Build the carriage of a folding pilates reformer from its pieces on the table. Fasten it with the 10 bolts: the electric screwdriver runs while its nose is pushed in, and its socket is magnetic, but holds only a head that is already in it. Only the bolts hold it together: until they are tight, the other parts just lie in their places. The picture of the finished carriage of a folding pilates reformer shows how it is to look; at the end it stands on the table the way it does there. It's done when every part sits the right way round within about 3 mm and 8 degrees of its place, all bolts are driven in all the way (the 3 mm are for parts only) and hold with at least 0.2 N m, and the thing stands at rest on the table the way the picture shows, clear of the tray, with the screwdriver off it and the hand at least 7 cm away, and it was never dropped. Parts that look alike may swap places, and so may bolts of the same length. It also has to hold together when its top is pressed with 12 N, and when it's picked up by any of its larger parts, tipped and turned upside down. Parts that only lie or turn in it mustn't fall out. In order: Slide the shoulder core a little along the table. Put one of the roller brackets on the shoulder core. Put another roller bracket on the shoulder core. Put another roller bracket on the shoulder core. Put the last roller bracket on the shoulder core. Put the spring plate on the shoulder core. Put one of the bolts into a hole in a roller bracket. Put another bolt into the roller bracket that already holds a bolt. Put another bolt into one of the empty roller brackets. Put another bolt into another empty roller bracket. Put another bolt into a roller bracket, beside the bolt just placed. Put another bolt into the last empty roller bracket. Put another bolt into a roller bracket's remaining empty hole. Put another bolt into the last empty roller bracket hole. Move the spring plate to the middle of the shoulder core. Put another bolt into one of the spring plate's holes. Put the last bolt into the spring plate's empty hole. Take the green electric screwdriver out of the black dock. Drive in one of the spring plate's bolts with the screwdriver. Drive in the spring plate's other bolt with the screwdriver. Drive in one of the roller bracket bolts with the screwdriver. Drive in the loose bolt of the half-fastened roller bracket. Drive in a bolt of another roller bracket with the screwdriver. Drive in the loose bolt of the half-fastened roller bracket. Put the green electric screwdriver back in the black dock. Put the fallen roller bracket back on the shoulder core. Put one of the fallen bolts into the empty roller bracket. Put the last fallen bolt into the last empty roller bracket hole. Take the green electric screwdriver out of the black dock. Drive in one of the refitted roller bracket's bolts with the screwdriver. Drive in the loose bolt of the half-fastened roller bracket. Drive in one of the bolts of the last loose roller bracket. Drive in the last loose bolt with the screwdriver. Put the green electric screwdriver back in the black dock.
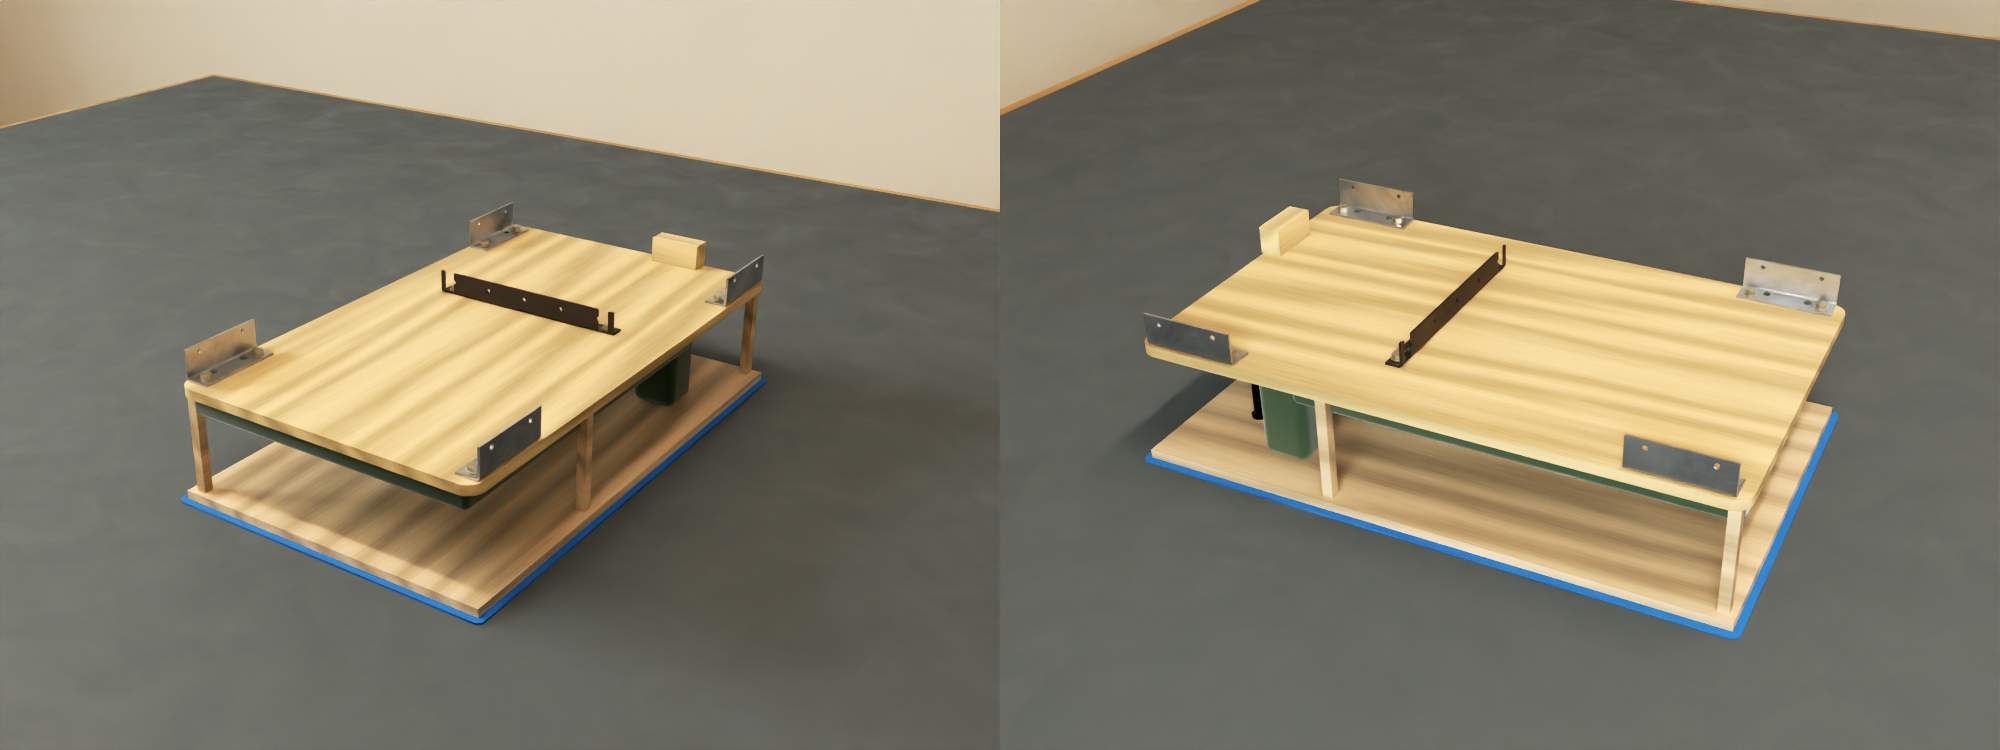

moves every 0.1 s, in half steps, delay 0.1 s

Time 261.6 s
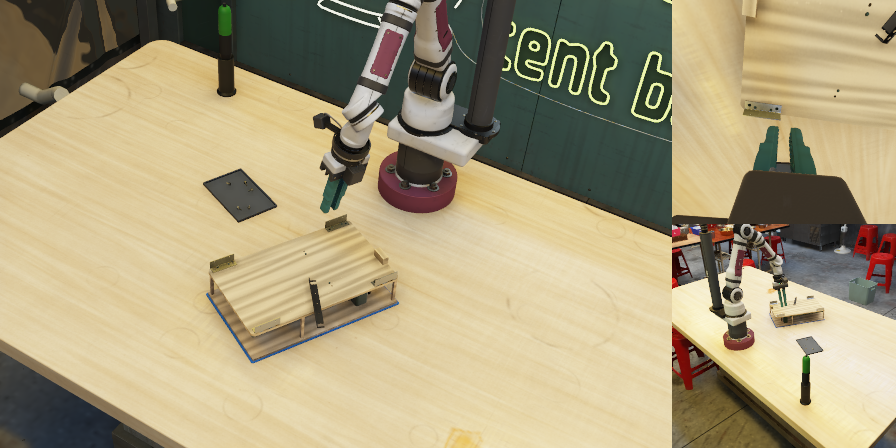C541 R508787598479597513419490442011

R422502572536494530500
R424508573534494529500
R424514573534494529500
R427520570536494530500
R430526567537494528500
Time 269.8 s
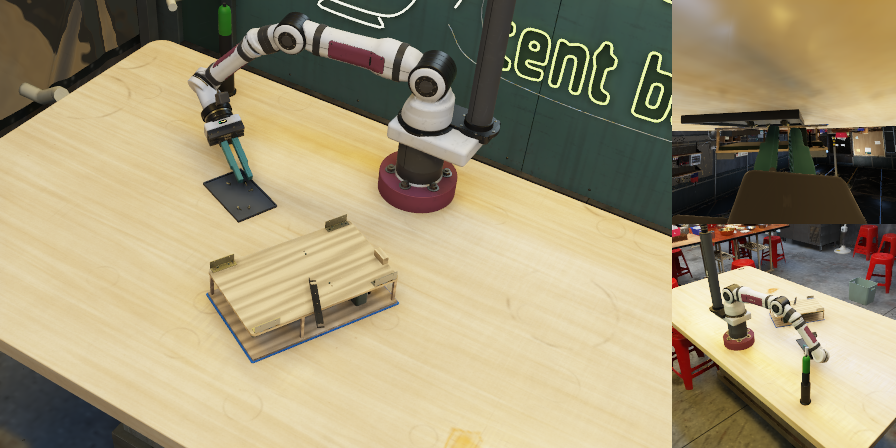C541 R469815651543543420590486541010

hold
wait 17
R500502500500498500500
R500506500500496500500
R500506500
R500506500
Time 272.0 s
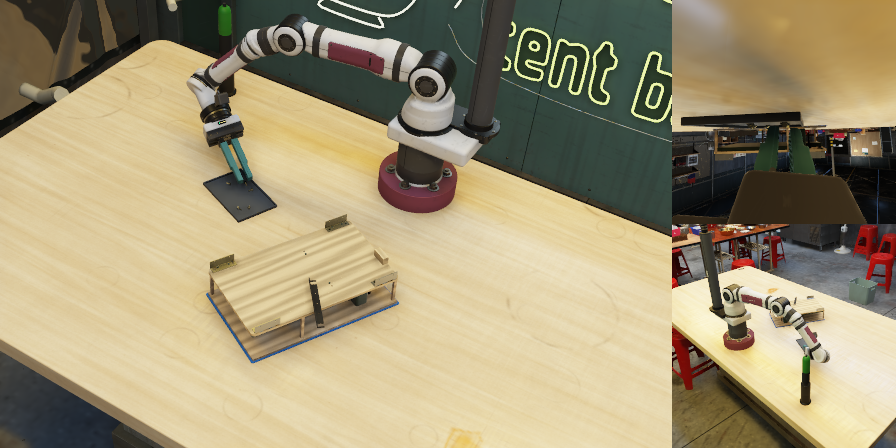C541 R469815651544543421589486542010

hold
R500504500
R500502500500500500490
hold
hold
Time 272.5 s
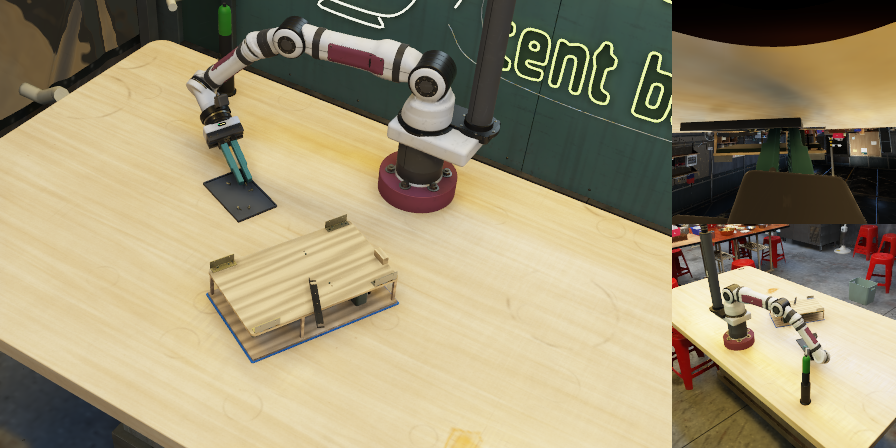C541 R469816651544543421589486542006

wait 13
R500498500
R500496500
R500492500
R502488501
R503484499
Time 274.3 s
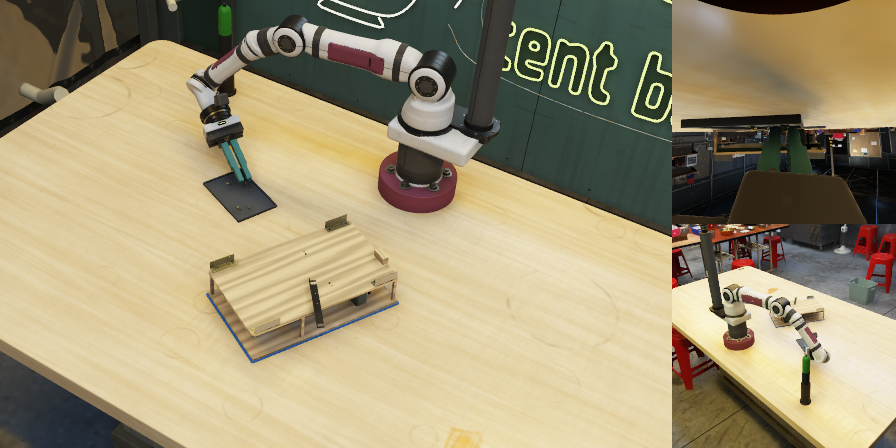C541 R469815651544543421589486542006

R507478492501498498500
R519470475510490491500
R534466459520484486500
R541468451537478485500
R543472449549474488500
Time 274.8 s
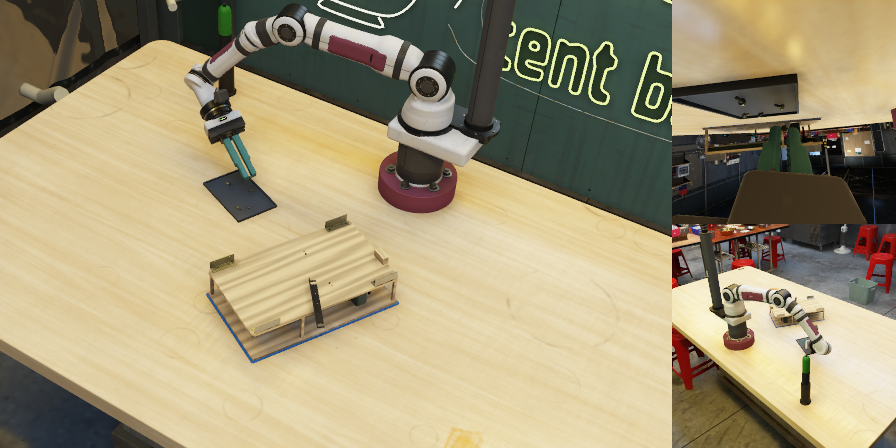C541 R473809646550546427586478546006

R543476451558474493500
R542480453559476500500
R541482451559478508500
R541482449559478514500
R544480448556480522500
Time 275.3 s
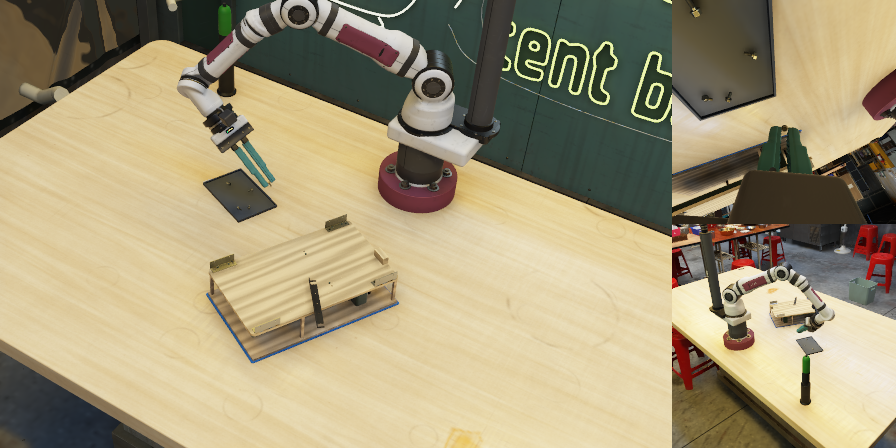C541 R483803632563571469576453545006

R546480446553482529500
R549480445546484539500
R550480443537484545500
R550482441527486550500
R551482439516490550500
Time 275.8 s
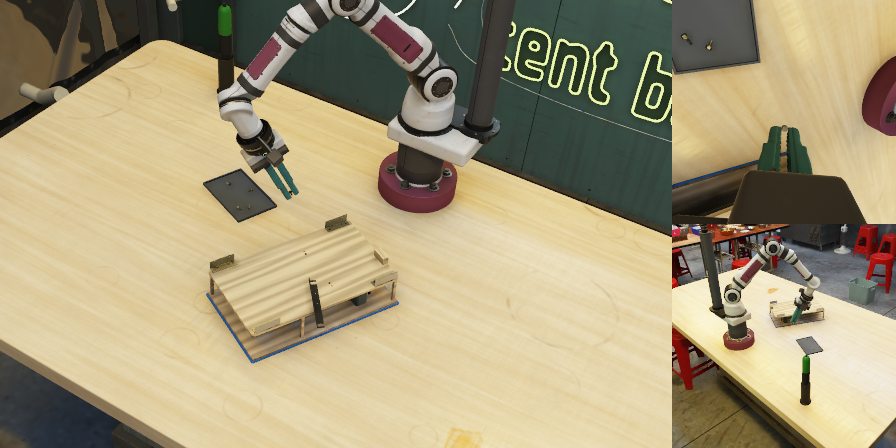C541 R496798617539591514583458537006

R552482438502492549500
R554482436492494546500
R555486434486490535500
R552494438486486523500
R538510458493488508500
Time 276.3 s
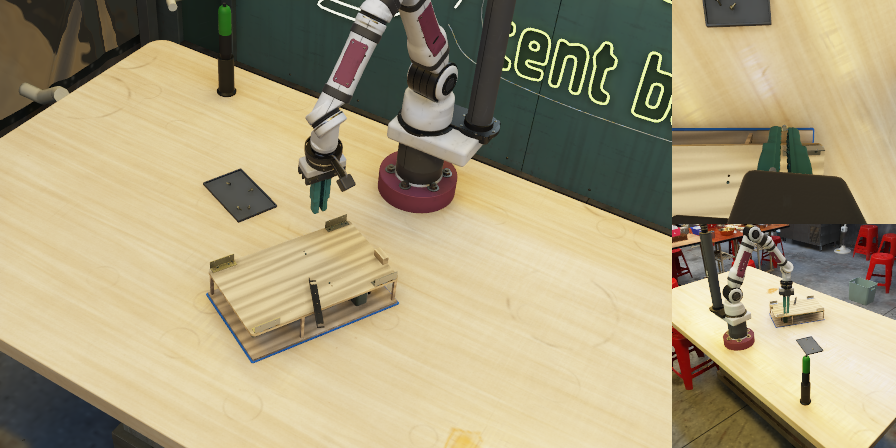C541 R510795601496598519590495543006

R521522478501492498500
R507522492
R503516499503500497500
R501510503
R500508500
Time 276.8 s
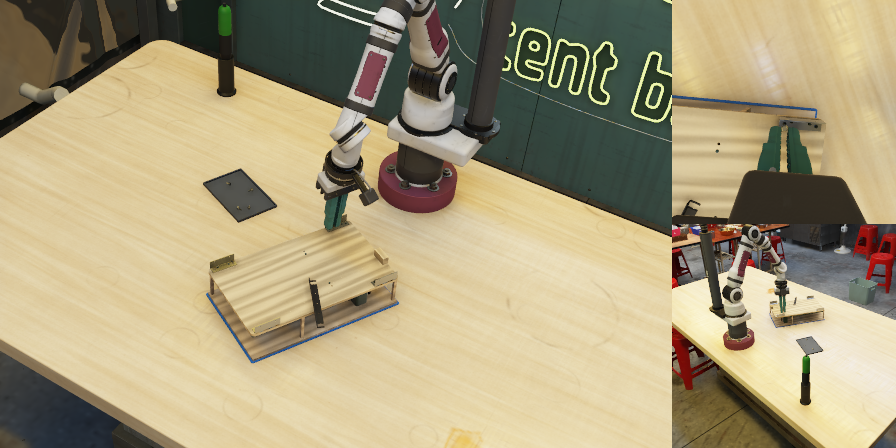C541 R516799596493598517587498549006

R500506500
R500504500
R500504500
R500504500
hold
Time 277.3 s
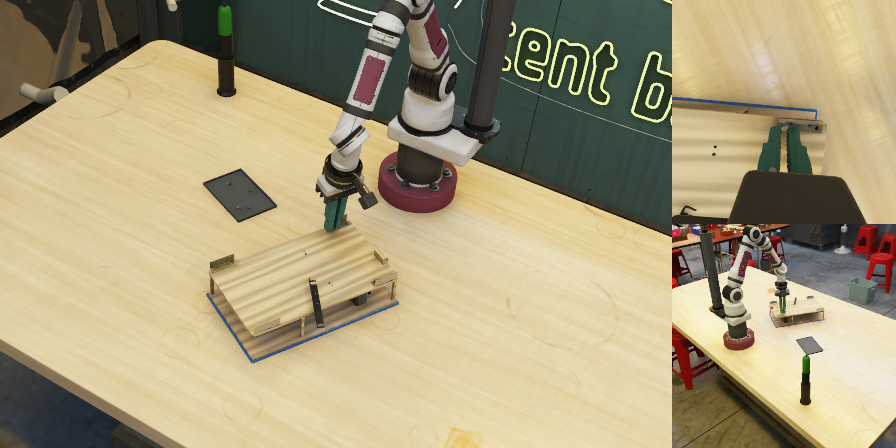C541 R516800596493598518587497548006

hold
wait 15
R500504500498498499500
R500506500497494497500
R500508500
R500506500
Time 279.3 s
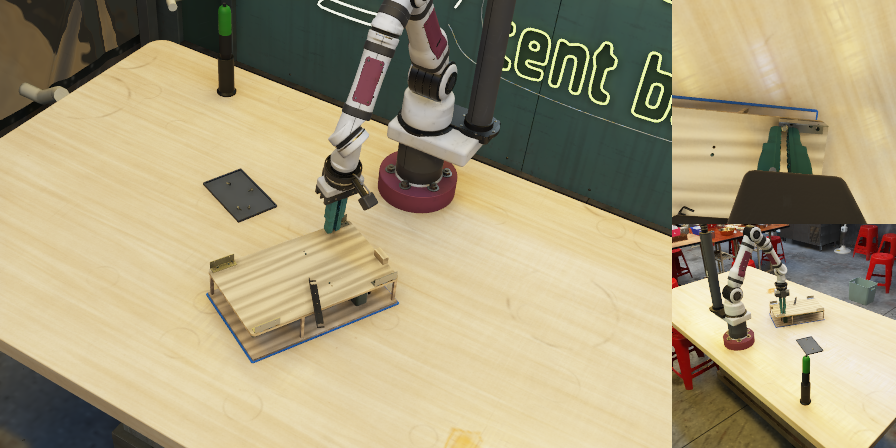C541 R516801596494598517587497550006

R500506500
R500504500
hold
R500502500
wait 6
R500502500500500500514
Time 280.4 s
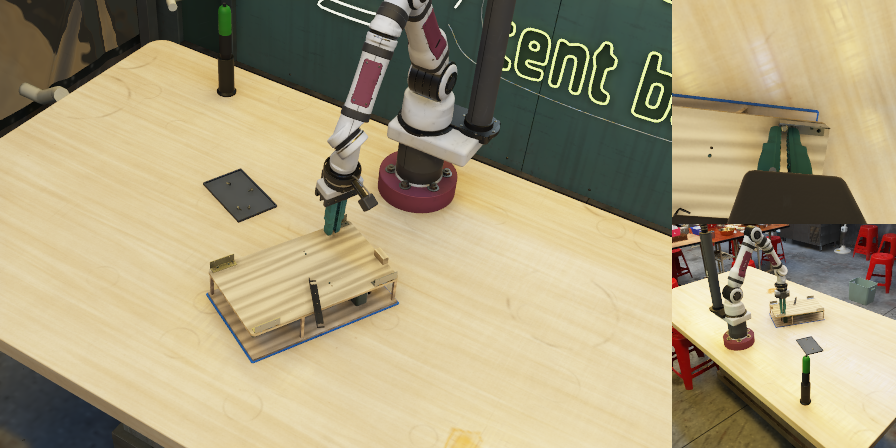C541 R516802596494598516586497551006

R500502500500500500506
hold
hold
hold
R502500501
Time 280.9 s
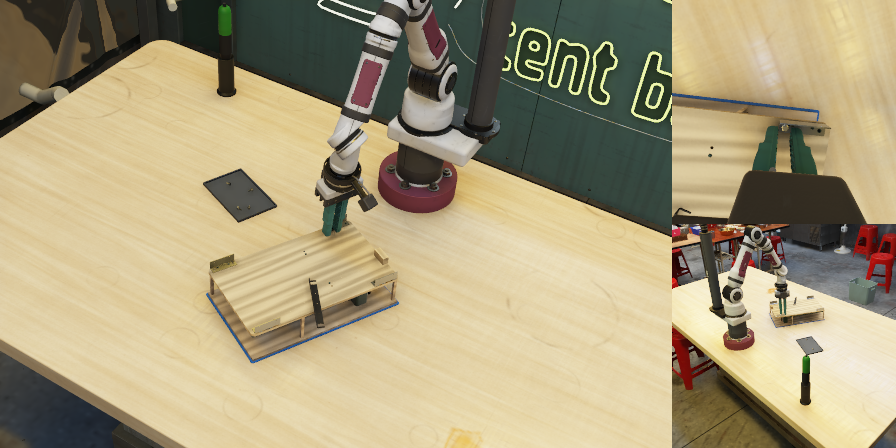C541 R516802596494599516586497551012

R502496501
R501492498
R501490498
R501490496
R503490497
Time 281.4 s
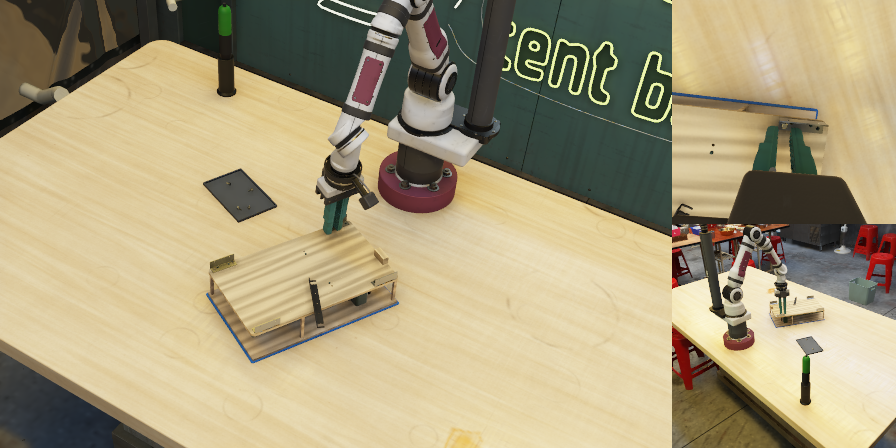C541 R516801596494599516586497551012

R501492496
hold
R500500500
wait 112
R500492500
R497482501500502500500
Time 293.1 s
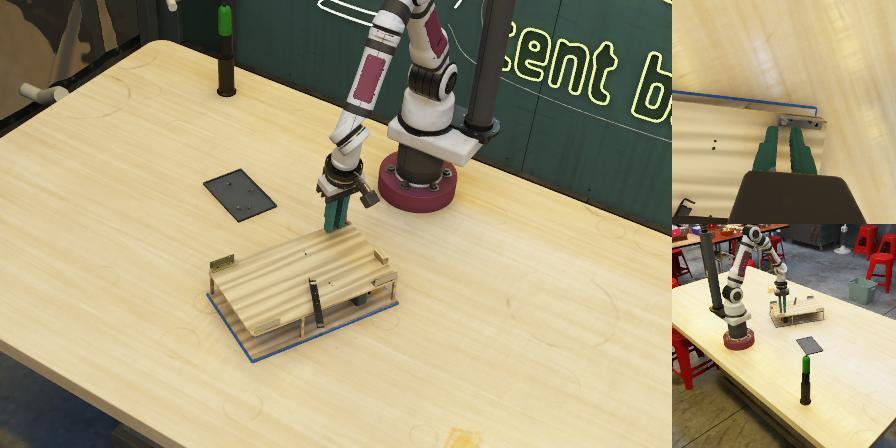C541 R516800595494598516586497551012

R481470512502512501500
R459462526506526500500
R439470542515528505500
R428490560526522509500
R427514568535514510500
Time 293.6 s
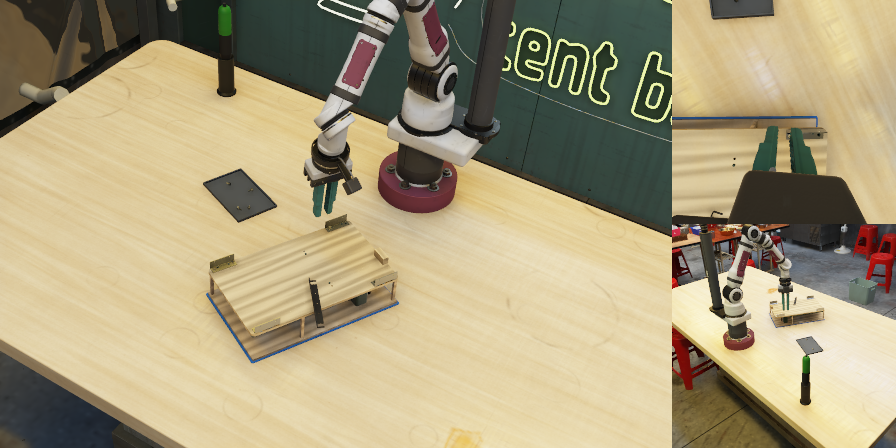C541 R511793599496598519591496540012

R431534569540508508500
R434546568539510505500
R436552567535518502500
R435550564528528504500
R429546562525536507500
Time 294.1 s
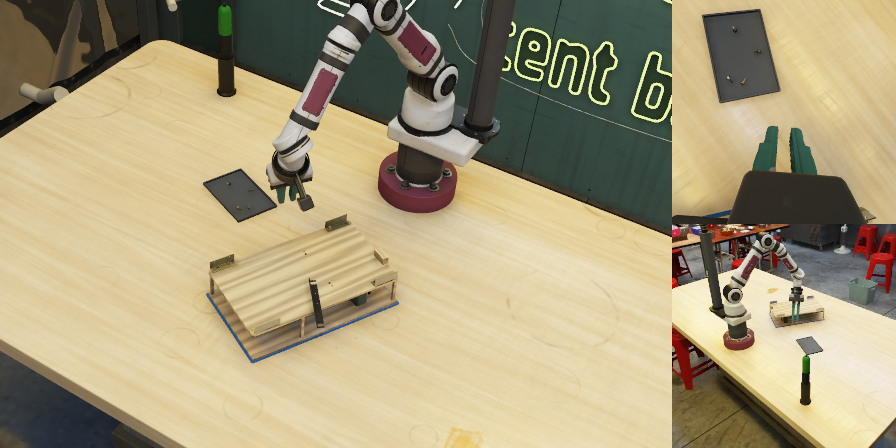C541 R491801617498586550597489523012

R428542553521536514500
R429542545518530521500
R446538532514518520500
R471534517508508513500
R488528504
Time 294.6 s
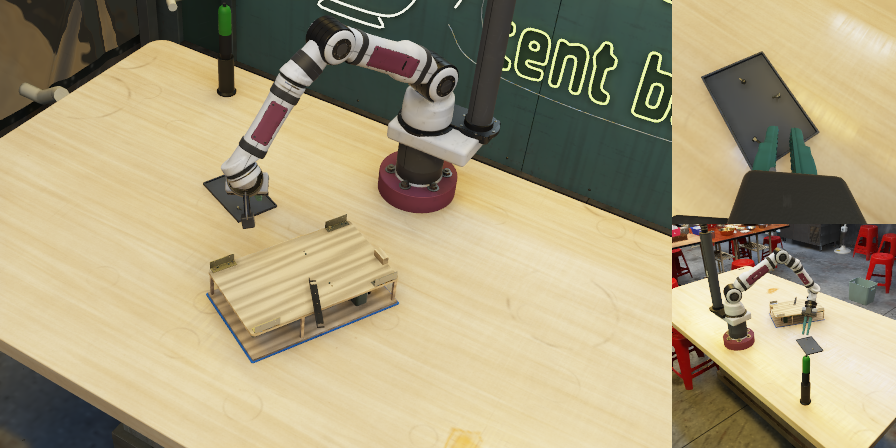C541 R474812629506577564600498494012

R496520501
R498510499
R500504500
hold
hold
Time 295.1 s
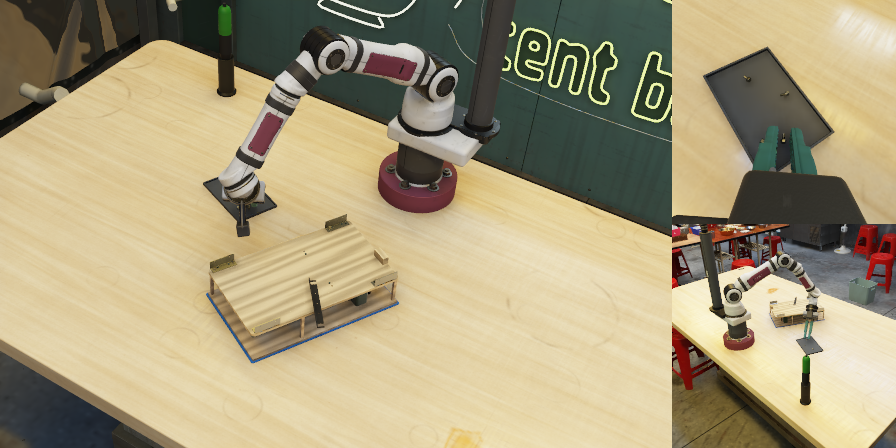C541 R472817629504576565600500493012

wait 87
R500502500500502500500
R500506500500504500500
R500508500
R500506500
R500504500
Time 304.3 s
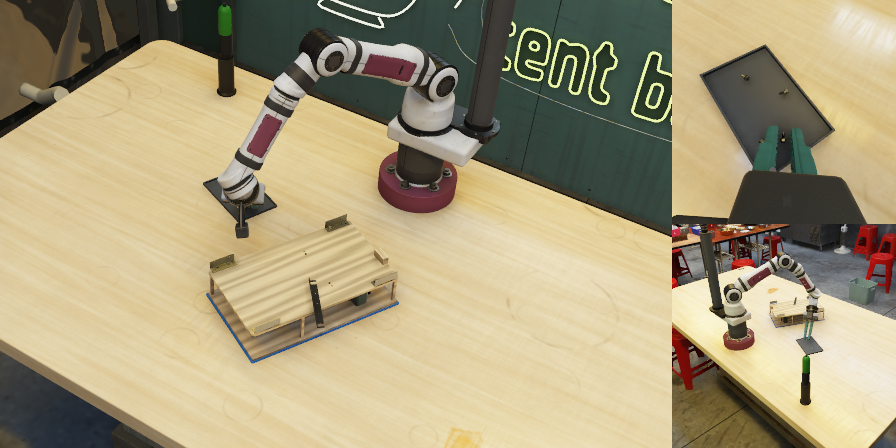C541 R472818629505576565600501492012

R500504500
hold
hold
R500500500500500500488
hold
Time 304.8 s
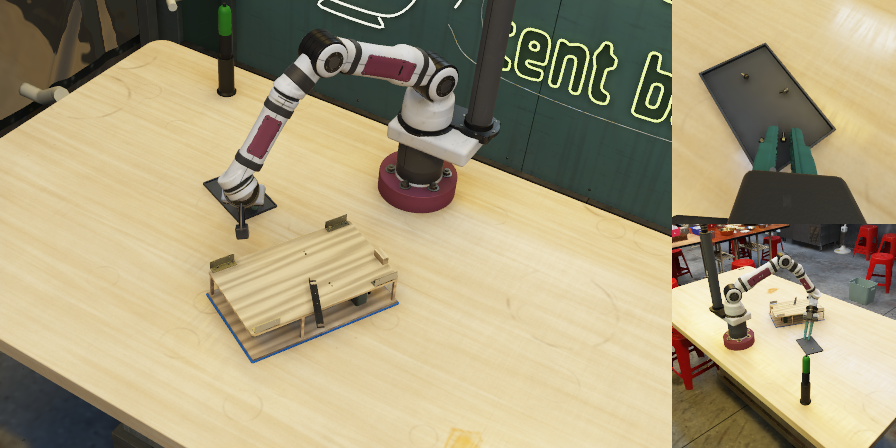C541 R472819629505576565600501492012

hold
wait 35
R500498500
R500494500
R497490501
R494488504
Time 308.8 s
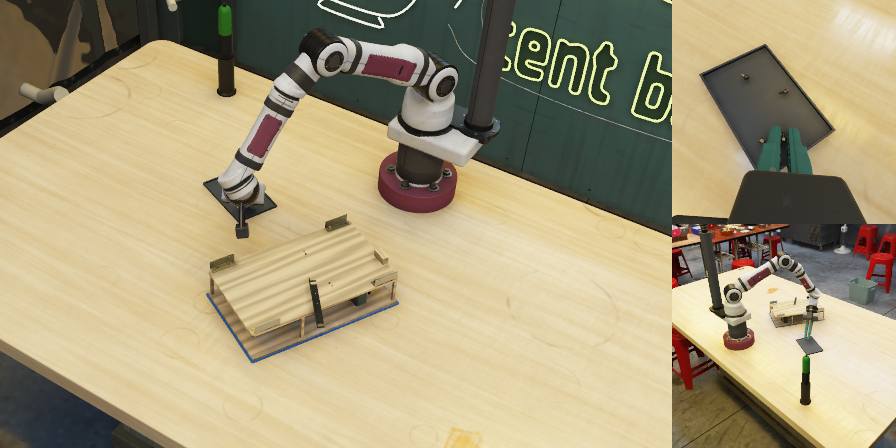C541 R472818629505576565600501492006

R487488512
R472492526497498501500
R463496534496496501500
R463500534496494501500
R472502526
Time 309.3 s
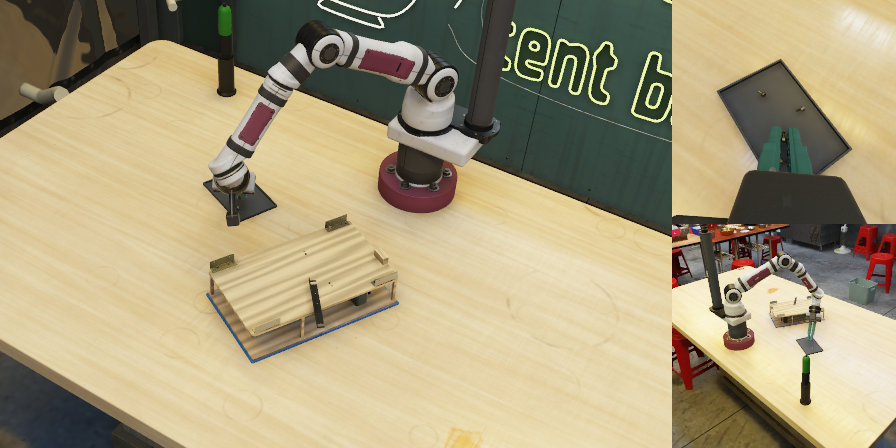C541 R466816635504578563600500493006

R484506516
R493508508
R497508503
R498506499
R498506499
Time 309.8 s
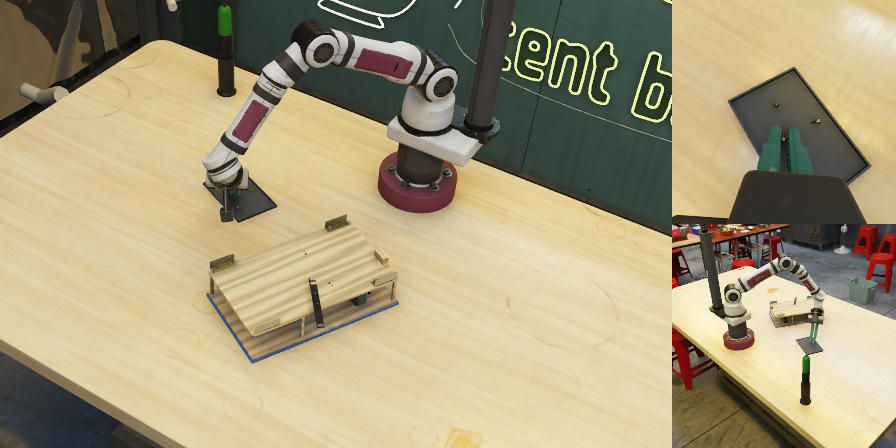C541 R463817638503578563600501495006

R500504500
R500504500
R500502500498500499514
R500502500498500499505
hold
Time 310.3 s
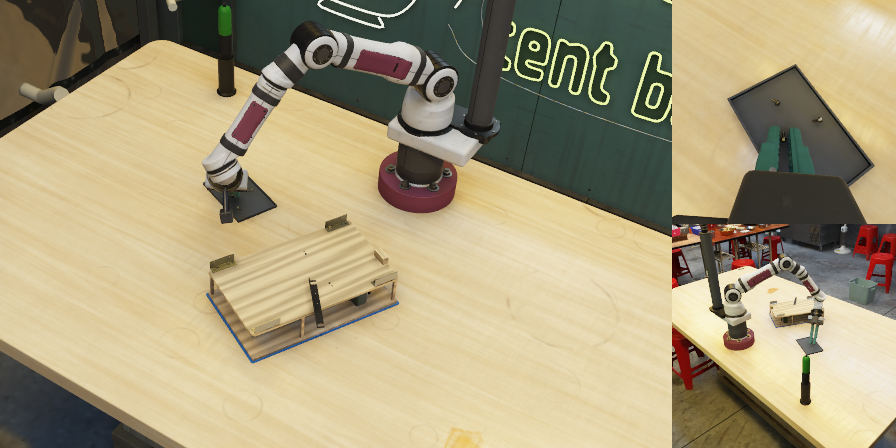C541 R463818638503578563600501495009

hold
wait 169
R500498500
R500496500
R500494500
R500490500
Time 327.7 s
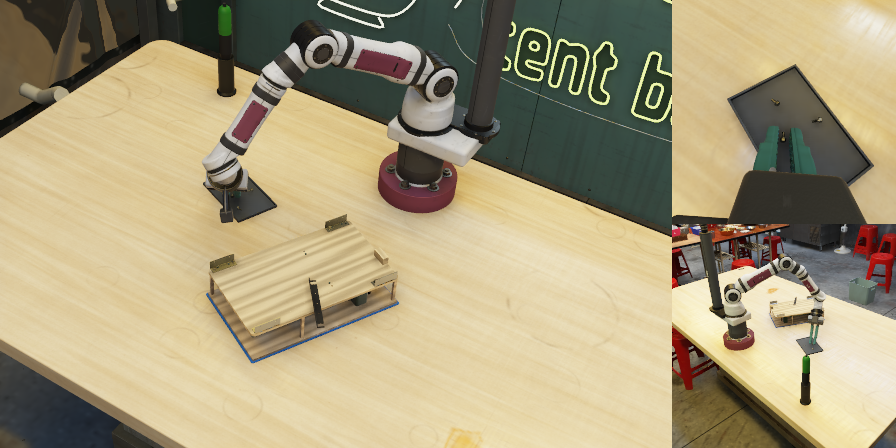C541 R463818638503578562600500495011

R500486500
R500482500499498502500
R500480500503490499500
R501480503508474488500
R502484505514458479500
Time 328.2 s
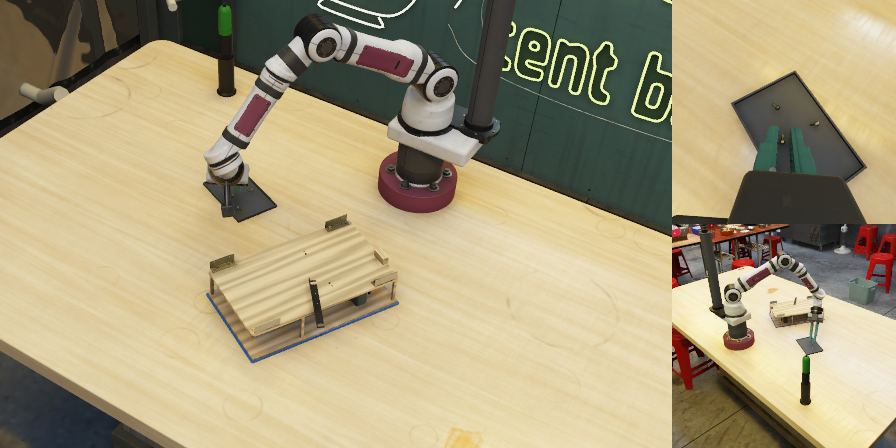C541 R463814638501578562600501498011

R504488506518448472500
R502488505519444469500
R502490507523444466500
R502490507523444466500
R504492508525446464500
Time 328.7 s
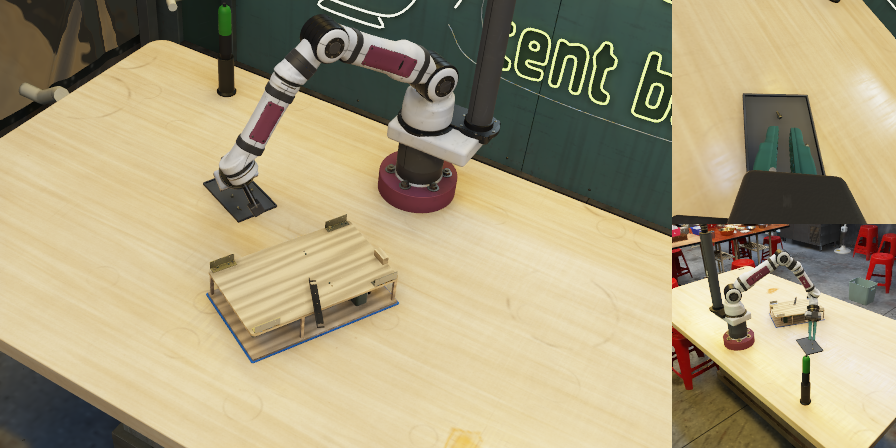C541 R464811640489569572588474539011

R503492510525446464500
R500492511526448462500
R500492511528450463500
R500492511528450461500
R500492511530450462500
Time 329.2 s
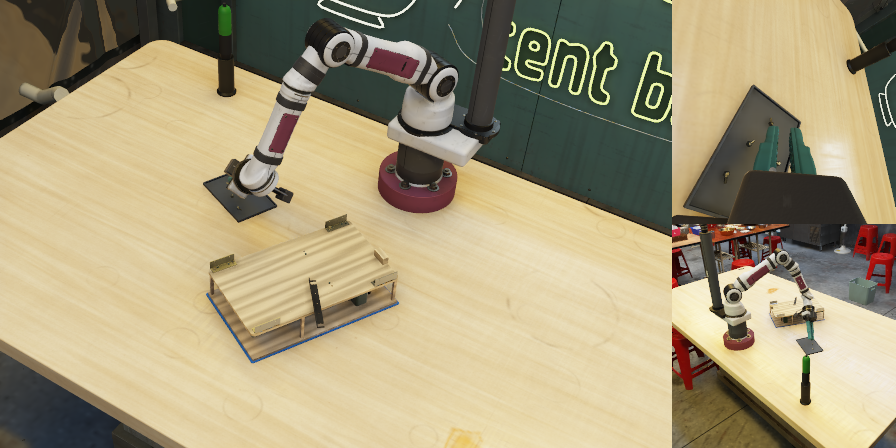C541 R465808644473558577547438563011

R498494512531454460500
R498496512533454461500
R497498514534454459500
R496500511534456459500
R494500511534458459500
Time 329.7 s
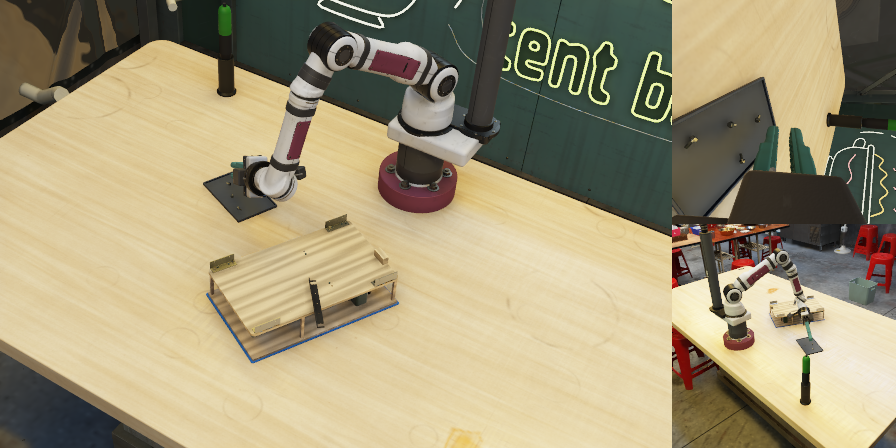C541 R464806647459548577494414551011

R497502509535458459500
R497504509535458459500
R495504507535458459500
R495504507535458459500
R494504504537458460500
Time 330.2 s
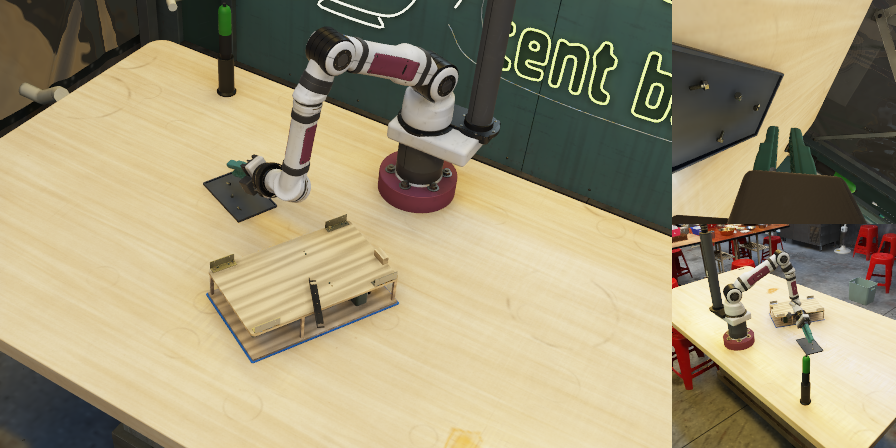C541 R462806649446542573448415511011

R495506502537458460500
R495506502538460458500
R497506503540460459500
R495506502539460461500
R496508501539458461500
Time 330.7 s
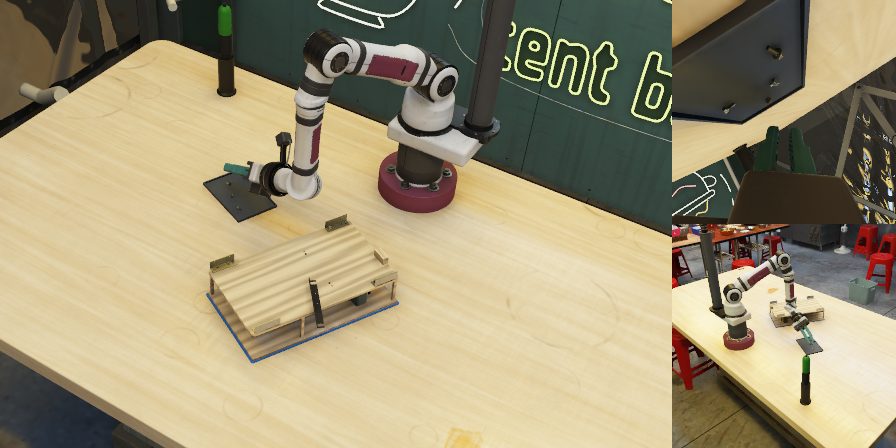C541 R460808650436541565426445462011

R496510501539460463500
R496512499538462465500
R496516499534466470500
R498520499522476478500
R500522500513488488500
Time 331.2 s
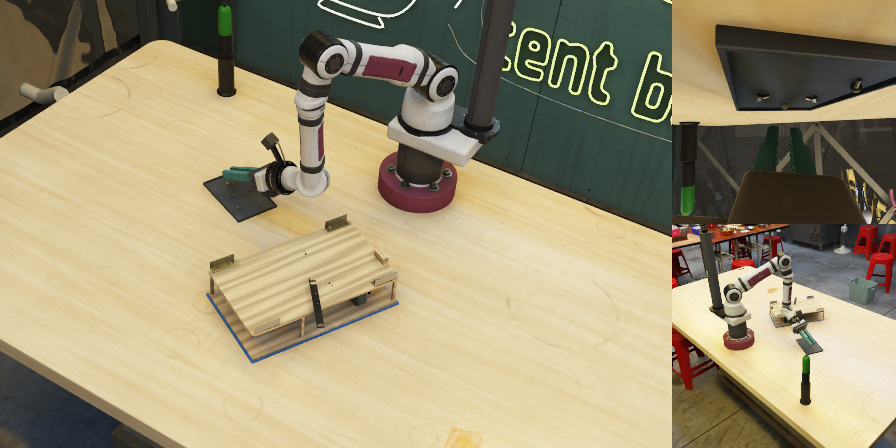C541 R458811649428542555435488425011

R498518499506496494500
R498512499
R500506500
hold
hold
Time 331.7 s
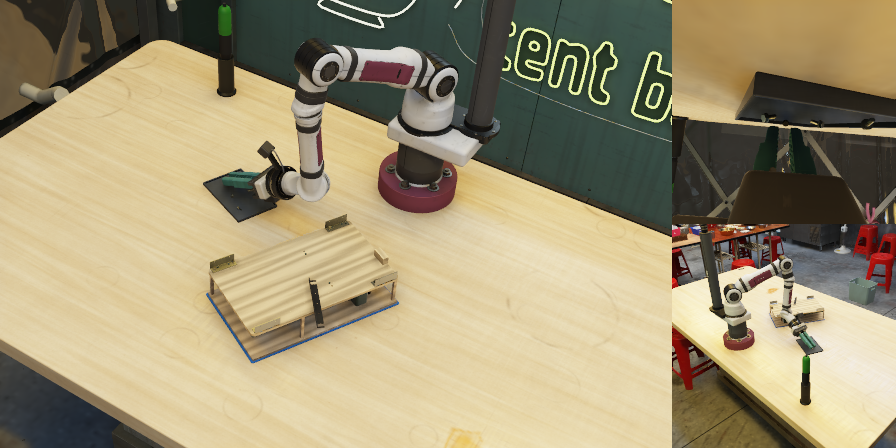C541 R458815649428543554439497421011

hold
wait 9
R501504498502504501500
R501506496502508501500
R501506496
R501506498
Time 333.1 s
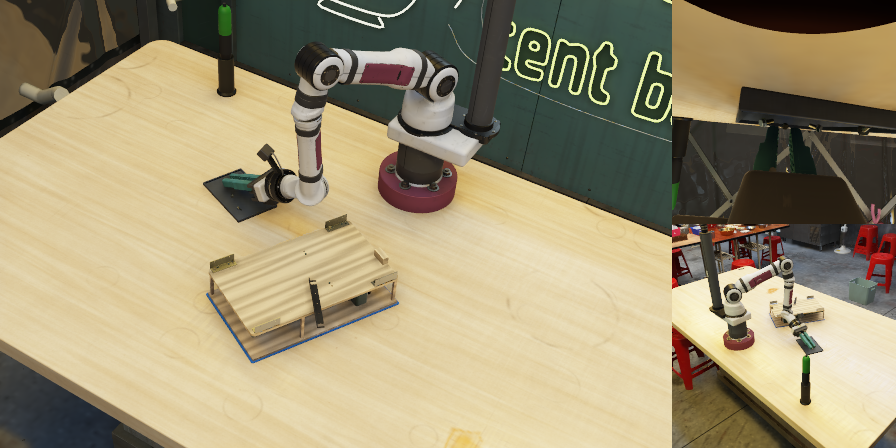C541 R458816648430542557436498423011

hold
R500502500
R500502500500500500489
hold
hold
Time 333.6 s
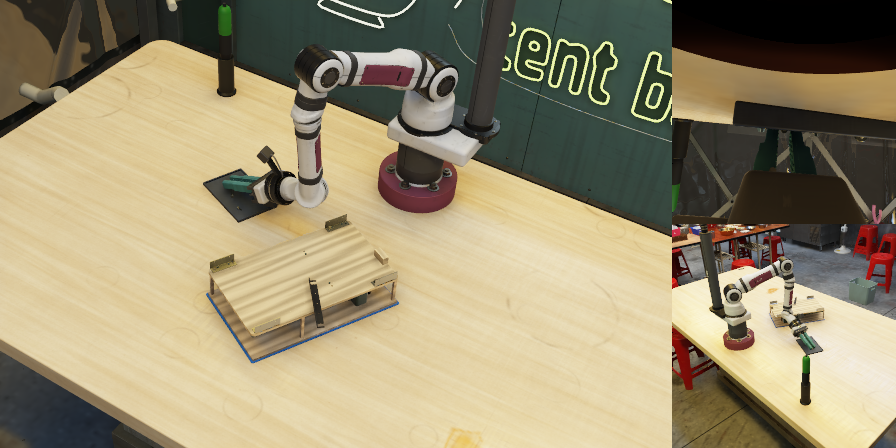C541 R458817648430542557436498423011

hold
hold
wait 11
R500498500
R499496502
R499494502
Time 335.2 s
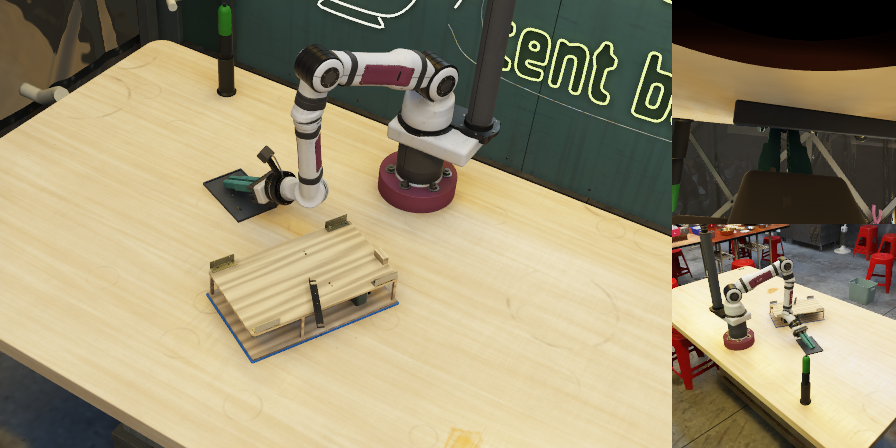C541 R458816648430542557436498423006

R500490500
R501484496
R502480494499498502500
R504468478499494504500
R506456458499492504500
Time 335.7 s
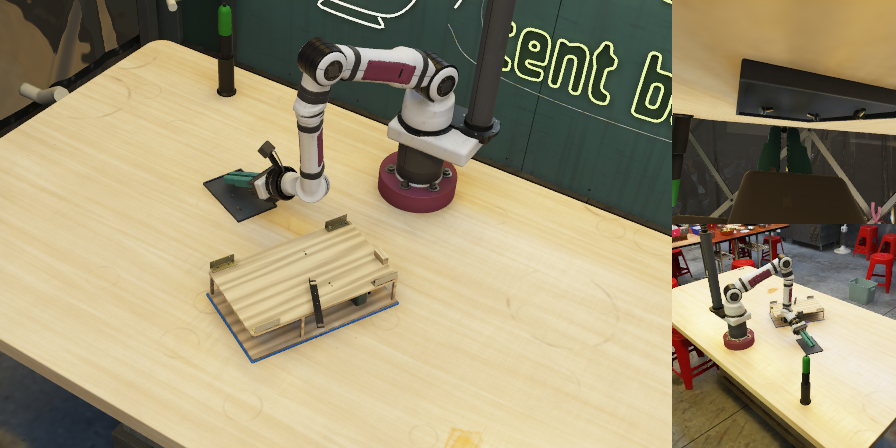C541 R459813647429542556437497422006

R510446440501492504500
R513444428502494507500
R513446420498502506500
R513450414494510504500
R515458410489516500500
